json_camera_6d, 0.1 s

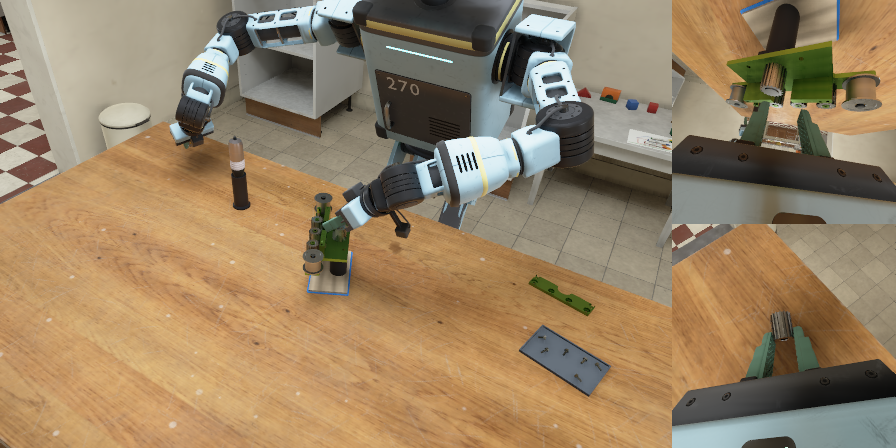R -427 -242 1590, -26 23 94, 86 -39 33, 26. L 0 -8 1142, -58 29 76, -60 48 -64, 38. Base. Camera 861, 3 -79 -61
{"right": {"position": [-0.427, -0.242, 1.590], "rotation": [-0.444, -0.891, 0.094, 0.857, -0.392, 0.333], "gripper": 0.026}, "left": {"position": [0.000, -0.008, 1.142], "rotation": [0.551, 0.827, 0.109, -0.598, 0.483, -0.640], "gripper": 0.038}, "base": [0.000, 0.000, 0.000]}

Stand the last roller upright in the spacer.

{"right": {"position": [-0.418, -0.250, 1.546], "rotation": [-0.557, -0.823, 0.112, 0.811, -0.510, 0.286], "gripper": 0.000}, "left": {"position": [0.043, -0.010, 1.139], "rotation": [0.567, 0.820, 0.076, -0.605, 0.477, -0.638], "gripper": 0.043}, "base": [0.000, 0.000, 0.000]}
